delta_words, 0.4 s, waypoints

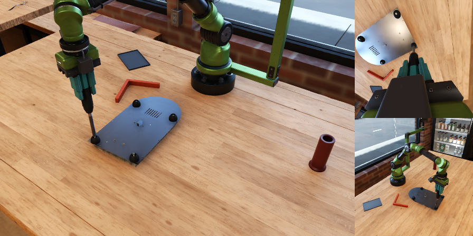R -249 511 738, 0 100 0, -75 0 -67, 28. Camera 720, 0 63 77, 100 0 0

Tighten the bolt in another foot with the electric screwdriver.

R left 3 up 1 away 2 tipaway 0 close 27
